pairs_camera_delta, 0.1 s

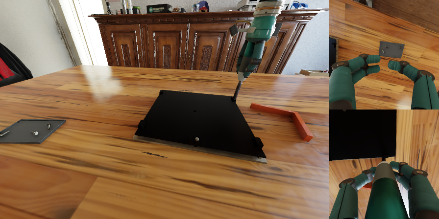R 275 -132 402, 0 83 55, 23 -54 81, 24, tips 0 -22 145, 12 19 146, -12 18 147. L -349 -108 177, 0 84 54, -100 4 -5, 14, tips 0 16 129, 12 -15 131, -12 -15 130. Base. Camera 1002, 0 -84 -54

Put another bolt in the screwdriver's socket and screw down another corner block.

R: position x=+0 y=+4 z=+3 rotation rx=+0.0 ry=+0.0 rz=+0.1 grip=-15 thumb thumb_x=+0 thumb_y=+23 thumb_z=-10 index index_x=+0 index_y=-19 index_z=-8 middle middle_x=+0 middle_y=-17 middle_z=-7 | L: position x=+0 y=+0 z=+1 grip=-1 thumb thumb_x=+0 thumb_y=+0 thumb_z=+0 index index_x=+0 index_y=+1 index_z=+0 middle middle_x=+0 middle_y=+0 middle_z=+0 | base forward=+0 left=+0 turn_left=+0.0
